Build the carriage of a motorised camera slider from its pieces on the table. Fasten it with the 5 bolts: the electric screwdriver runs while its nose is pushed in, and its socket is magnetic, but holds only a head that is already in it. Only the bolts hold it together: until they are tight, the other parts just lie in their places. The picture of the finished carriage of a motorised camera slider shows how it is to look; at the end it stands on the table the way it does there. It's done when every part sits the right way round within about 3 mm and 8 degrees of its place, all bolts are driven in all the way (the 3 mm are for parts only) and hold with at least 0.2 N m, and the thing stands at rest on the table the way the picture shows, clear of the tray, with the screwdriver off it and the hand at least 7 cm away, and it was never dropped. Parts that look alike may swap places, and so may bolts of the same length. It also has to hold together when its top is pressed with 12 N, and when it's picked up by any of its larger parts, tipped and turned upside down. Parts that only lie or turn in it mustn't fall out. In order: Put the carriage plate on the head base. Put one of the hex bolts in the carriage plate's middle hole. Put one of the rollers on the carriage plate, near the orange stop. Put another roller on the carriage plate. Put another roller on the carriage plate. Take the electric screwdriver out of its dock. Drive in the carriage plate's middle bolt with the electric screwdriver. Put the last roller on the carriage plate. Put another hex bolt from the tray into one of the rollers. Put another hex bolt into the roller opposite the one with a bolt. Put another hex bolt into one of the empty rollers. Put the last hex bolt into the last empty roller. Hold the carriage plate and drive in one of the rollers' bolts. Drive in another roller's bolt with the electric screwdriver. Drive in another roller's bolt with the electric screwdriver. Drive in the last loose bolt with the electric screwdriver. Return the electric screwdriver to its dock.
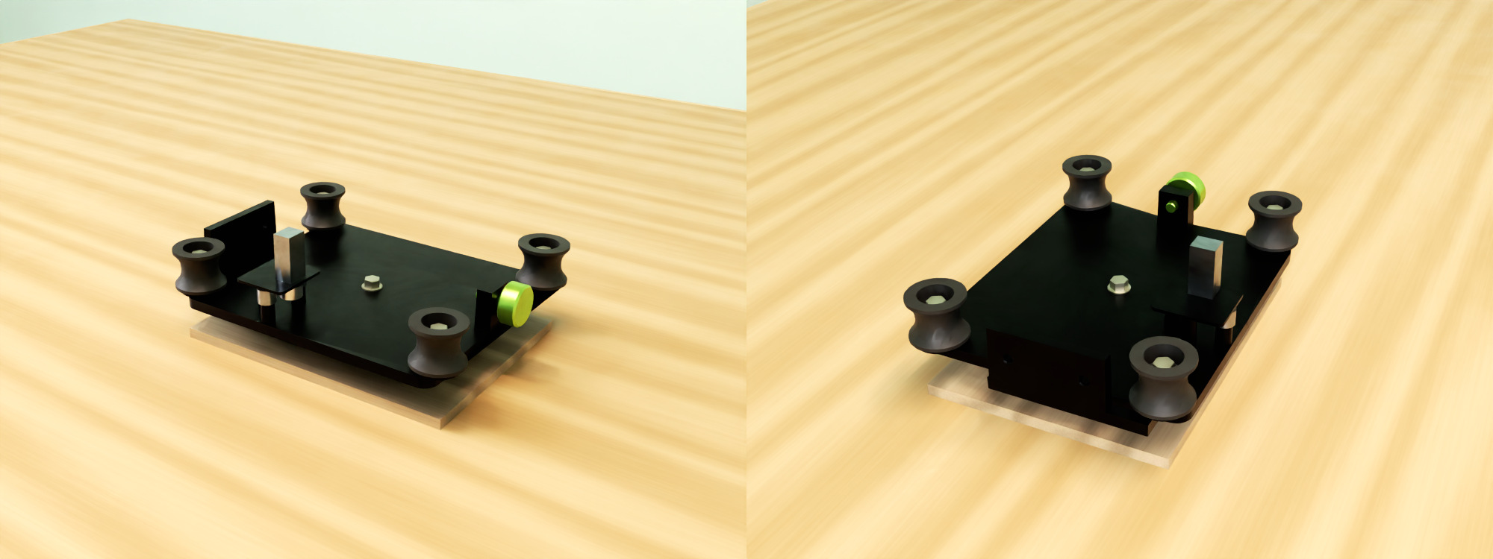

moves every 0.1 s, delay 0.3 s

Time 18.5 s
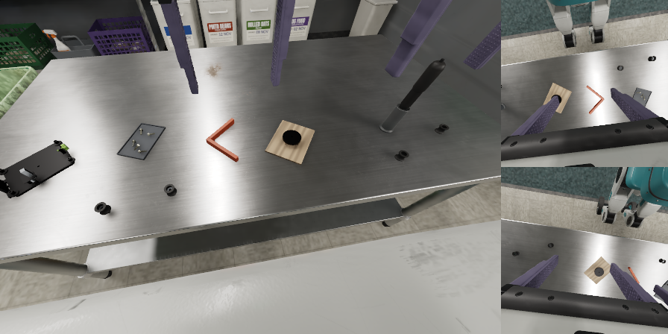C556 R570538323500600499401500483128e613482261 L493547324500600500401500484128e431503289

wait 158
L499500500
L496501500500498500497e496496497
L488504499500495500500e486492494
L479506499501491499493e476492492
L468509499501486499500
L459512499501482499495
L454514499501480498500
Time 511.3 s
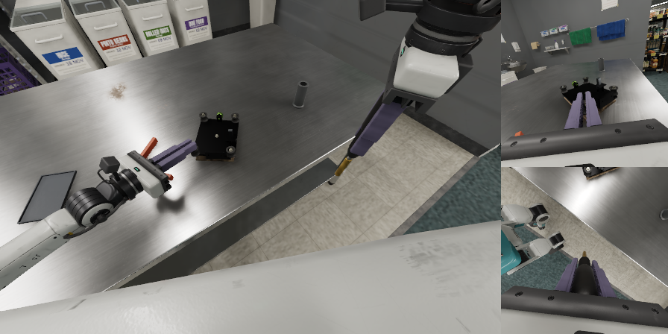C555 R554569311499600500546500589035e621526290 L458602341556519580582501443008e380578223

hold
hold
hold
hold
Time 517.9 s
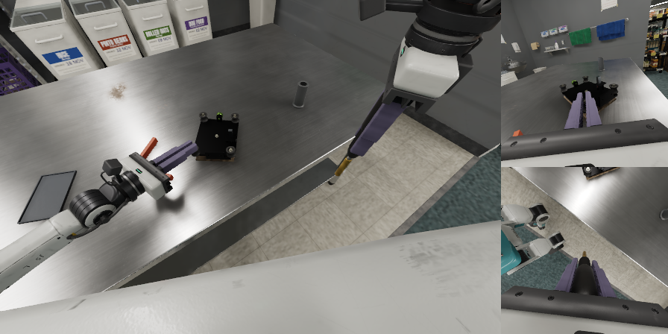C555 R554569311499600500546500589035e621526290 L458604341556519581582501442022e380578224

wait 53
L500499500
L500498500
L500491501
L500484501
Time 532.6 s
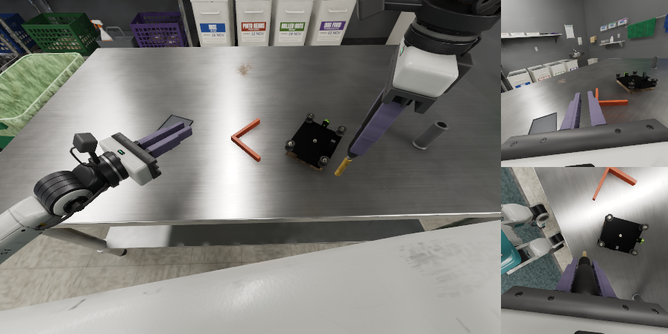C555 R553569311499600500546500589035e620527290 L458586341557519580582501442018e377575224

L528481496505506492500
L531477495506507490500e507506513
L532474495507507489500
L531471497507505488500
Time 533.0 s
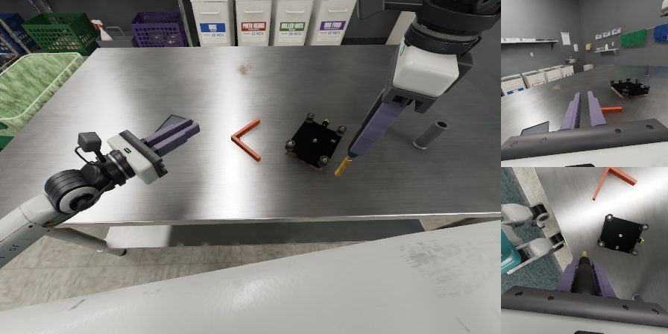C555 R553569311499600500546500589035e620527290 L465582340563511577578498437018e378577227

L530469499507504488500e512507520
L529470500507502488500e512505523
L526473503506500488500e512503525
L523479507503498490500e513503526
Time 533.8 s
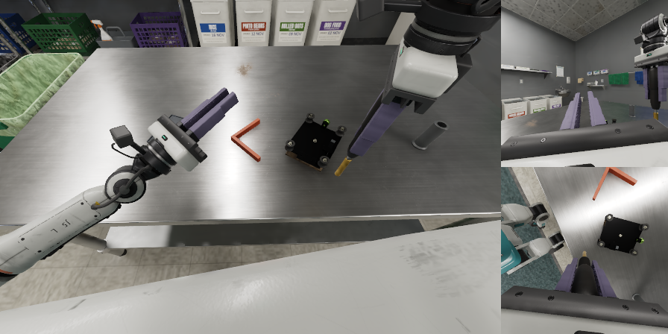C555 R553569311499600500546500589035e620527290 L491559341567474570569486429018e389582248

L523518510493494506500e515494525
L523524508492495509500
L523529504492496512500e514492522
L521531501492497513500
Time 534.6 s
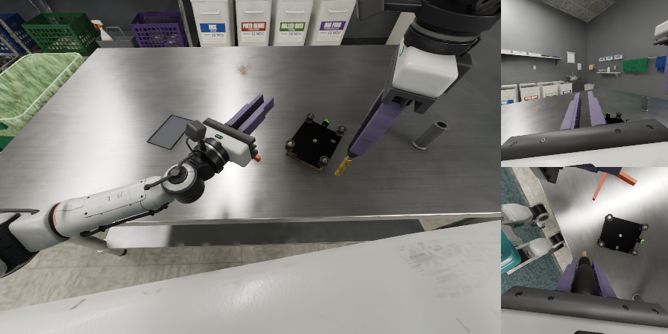C555 R553569311499600500546500589035e620527290 L510571347558494581580487442018e400578266

L507518495496501509500e506495508
L504512497497501507500
L502506498
L501502499
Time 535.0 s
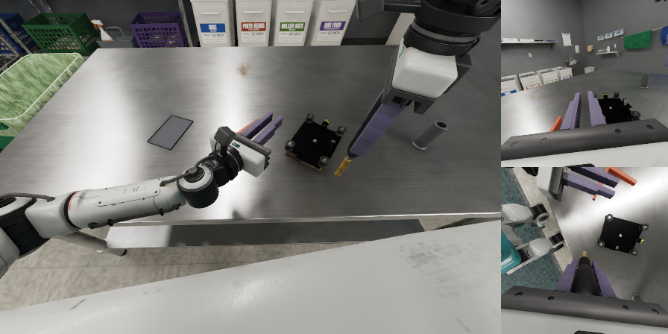C555 R553569311499600500546500589035e620527289 L516584346557513581582497443018e405575271

hold
hold
hold
hold
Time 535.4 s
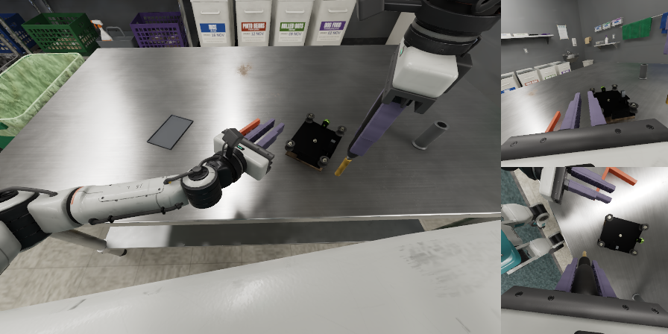C555 R553569311499600500546500589035e620527289 L517587345557518580581501442018e405574273

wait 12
R501499500
R502499500 L501501500
R509499501 L506502501499500501497
R519499502 L514505502497500502507
R530500503 L524508503496500503490
R541500504 L534511505495501504500
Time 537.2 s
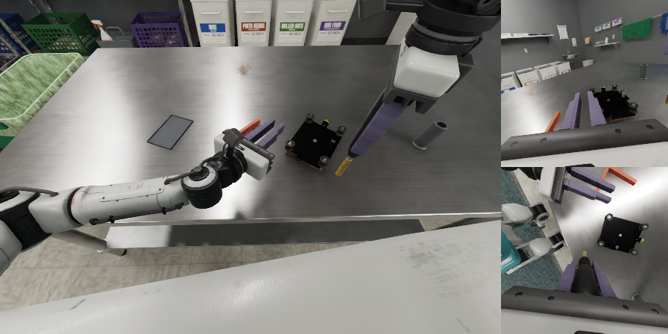C555 R555569311499600500546500589035e621527288 L518587345557519580581501442018e407574274

R548499505 L539514506493502505500
R550499505 L542515507492502506500
R544499503 L540515506493501506485
R535499502 L535516504494501505500
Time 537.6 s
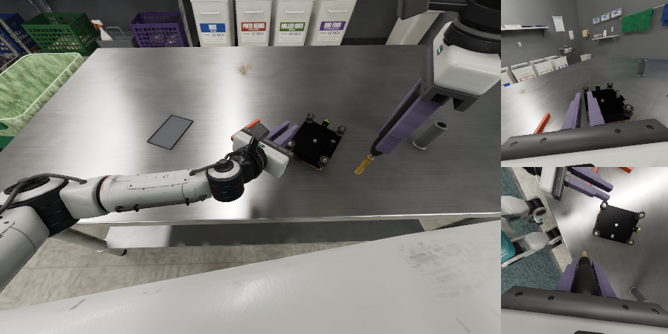C555 R569569313499600500546500589035e627529280 L530591347557527578581501441015e415573279

R523498502 L525515503495501503500
R512498501 L515513502497501502500
R504499501 L507509501
L503505499
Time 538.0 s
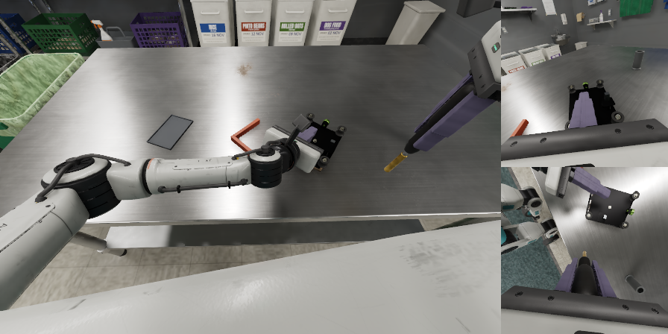C556 R587570310499600500548501588035e634532260 L548599346557538572578501438000e433570284

L501502499
L500501500
hold
hold
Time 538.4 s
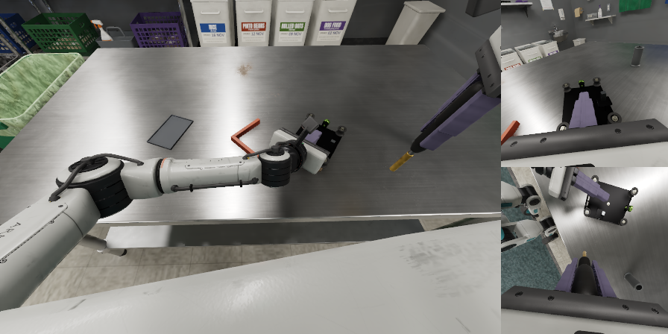C555 R588569315499600500546500589035e634531265 L549601350556540573579501439000e438569287

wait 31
L500501500
L500503500
L501507502
L501512504
L501514504
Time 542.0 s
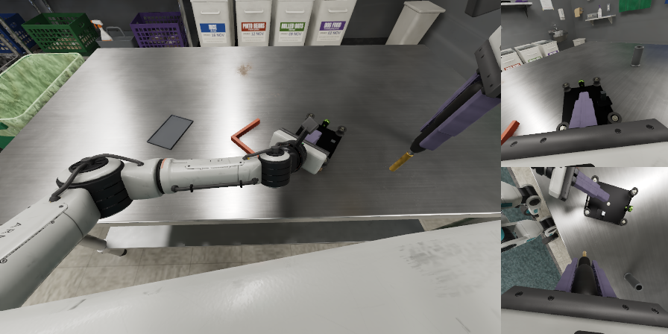C555 R588569315499600500546500589035e634531265 L549602350556540573579501439000e438569286

L501514503
L500511502
L500507501
L500505501
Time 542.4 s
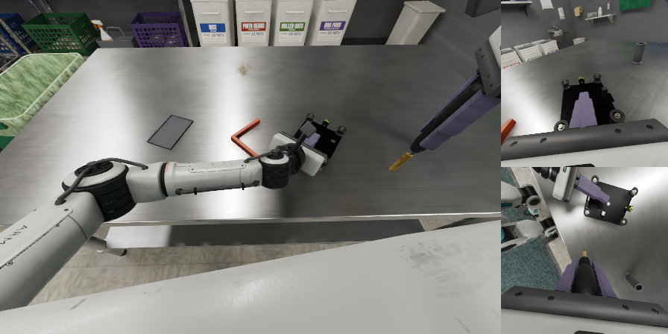C555 R588569315499600500546500589035e634531265 L550606352556540572579501439000e439571286

L500504500
L500503500
hold
hold
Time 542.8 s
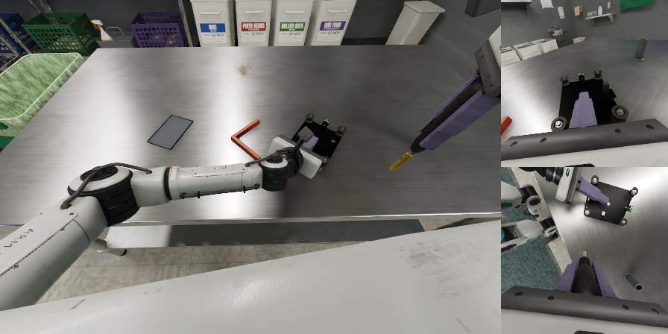C555 R588569315499600500546500589035e634531265 L550610352556540573579501439000e440573285

hold
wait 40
R499499500500501500500
R495499502500503500500
R487500505500507500500
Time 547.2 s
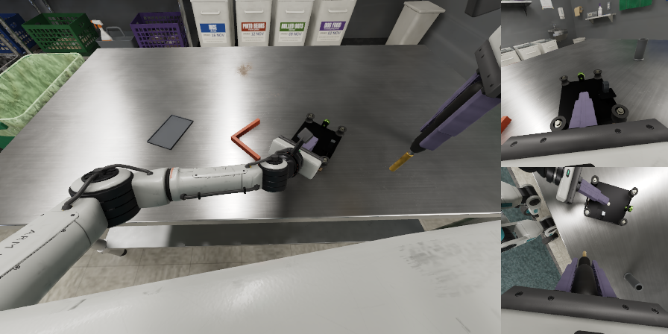C555 R588569315499600500546500589035e634531265 L550611352556540573579501439000e440574284

R478500508500513500500
R468501512500519500500
R461503515500523500500e483495535
R457504517500525500500 Le501502499
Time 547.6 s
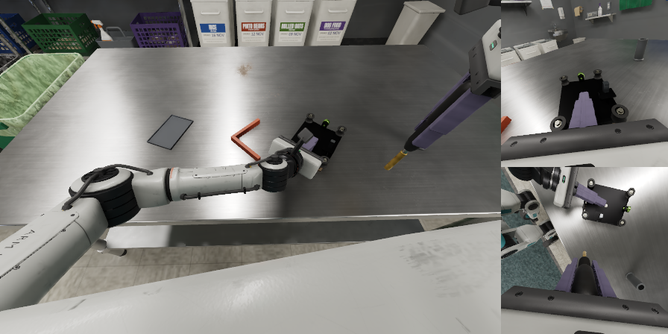C555 R584569317499600500553500585035e633531267 L550611353556540573579501439000e440574284

R457504516501525501500e477495535
R461505515501524501500
R469505512501520500500
R479506508500513500500
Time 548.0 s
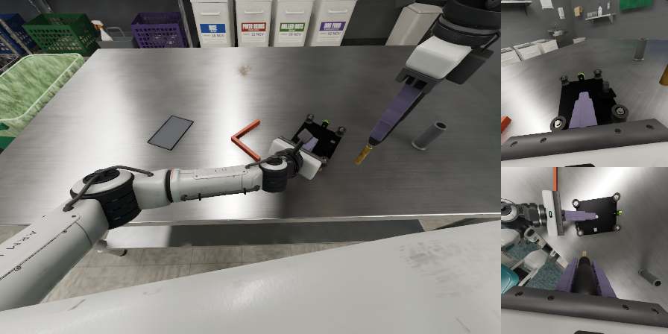C555 R566572323500600500579500561035e626531282 L550611352556540573579501439000e440574284

R488504505501507501500
R495502502
hold
R500500500500500500500
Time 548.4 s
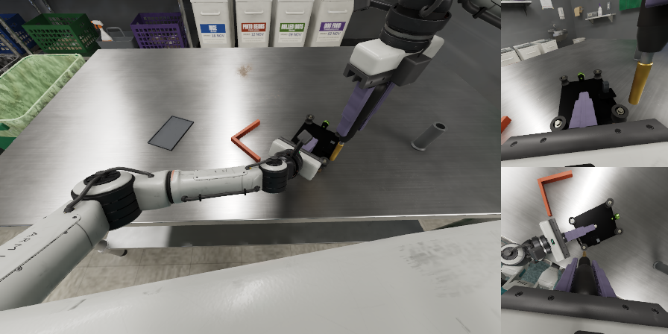C556 R555573326500600500593500538035e617529291 L551610352557540572578501437000e439573285

hold
hold
hold
hold
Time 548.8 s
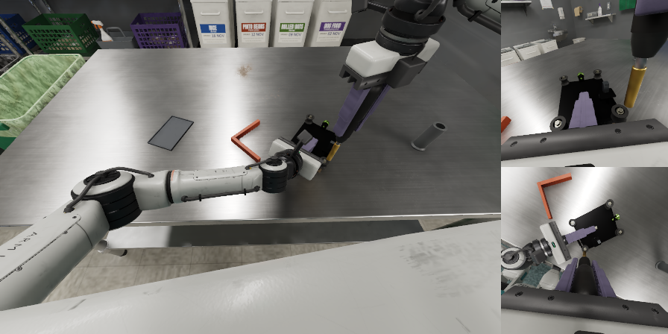C555 R554574327499600501593500537035e616529292 L550610352557540572578501437000e439573285

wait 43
R500499501
R500500501
R499503503
R498507505
R499508505
R499507504
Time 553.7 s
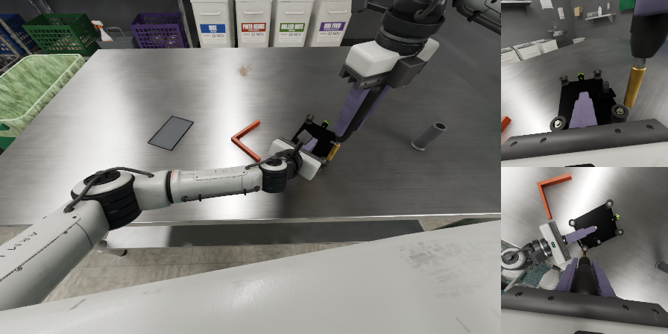C555 R554574327499600501593500537035e616529292 L550610352557540572578501437000e439573285

R499505502
R500504501
R500502500
R500501500
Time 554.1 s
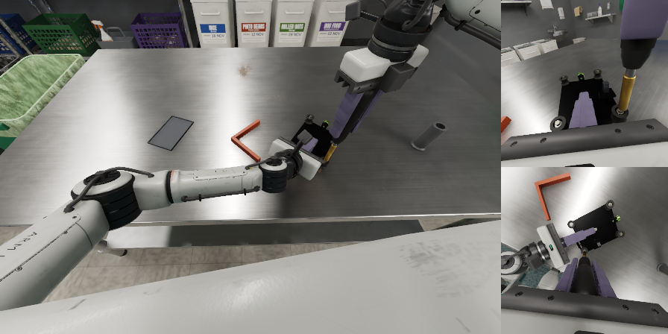C556 R553578329499600501593500537035e616530292 L550610352557540572578501437000e439573285

R500501500
R500502500
R500502500
R500502500
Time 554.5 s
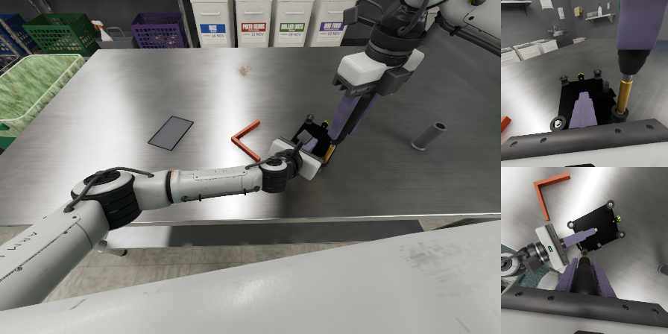C555 R553579329499600501593500537035e616531292 L550610352557540572578501437000e439573285

hold
R500503500
hold
hold
